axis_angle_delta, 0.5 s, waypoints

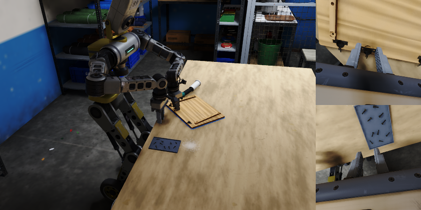R 399 -288 131, 0 0 -100, -1 -100 0, 26. L 390 -6 39, 9 11 -99, 74 -67 -1, 33. Base. Camera 822 -1346 888, -33 80 -51, 93 36 -4

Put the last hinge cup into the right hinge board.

right position: 0.0 0.0 0.0
left position: 0.0 0.1 -0.7; rotation: 0.36 -0.53 0.77 2.1; gripper: 2.3
base: 0.0 0.0 0.0
